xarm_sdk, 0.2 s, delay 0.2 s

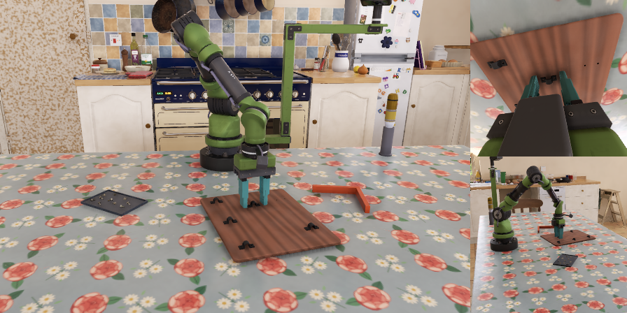R 368 51 25, 0 0 -100, -23 97 0, 44. Camera 1259 -83 433, -95 9 -31, 9 100 1
arm.set_servo_cartesian([368.0, 50.9, 24.7, 179.9, 0.3, -166.5])
arm.set_gripper_position(397)

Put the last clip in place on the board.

arm.set_servo_cartesian([367.6, 51.1, 21.0, 179.9, 0.3, -166.6])
